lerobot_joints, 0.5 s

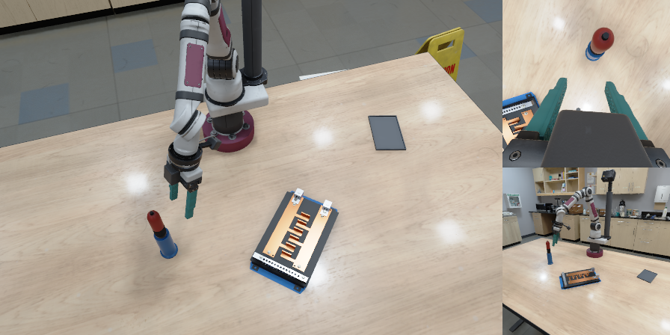R joints 23 15 112 -28 50 41, 349 -194 196, 12 -24 -96, -92 -39 -2, 55. Camera 839 -153 972, -57 15 -81, 29 96 -2
{"j1.pos": 23.1, "j2.pos": 14.8, "j3.pos": 111.7, "j4.pos": -27.7, "j5.pos": 49.8, "j6.pos": 41.1, "grip.pos": 69}

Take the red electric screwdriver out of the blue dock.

{"j1.pos": 24.4, "j2.pos": 15.6, "j3.pos": 113.0, "j4.pos": -34.2, "j5.pos": 45.8, "j6.pos": 49.6, "grip.pos": 69}
